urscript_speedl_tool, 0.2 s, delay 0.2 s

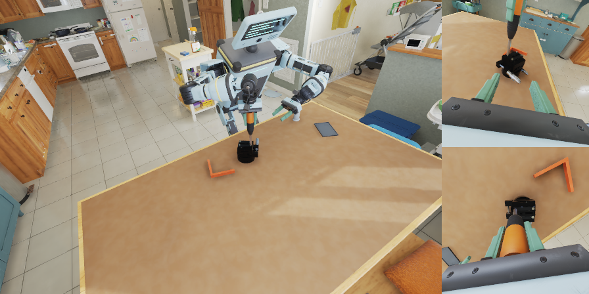R 85 603 920, 0 100 -1, -100 0 2, 36. L 258 665 1054, -81 38 -44, -48 0 88, 60. Base. Camera 1617, -7 63 77, 99 11 0

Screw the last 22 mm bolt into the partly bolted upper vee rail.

speedl(in_tool([-0.003, -0.002, 0.005, 0.00, 0.00, 0.00]), a=5) # right
rq_move(255) # right
speedl(in_tool([0.000, 0.000, 0.000, 0.00, 0.00, 0.00]), a=5) # left
rq_move(116) # left
set_base([0.000, 0.000, 0.00])
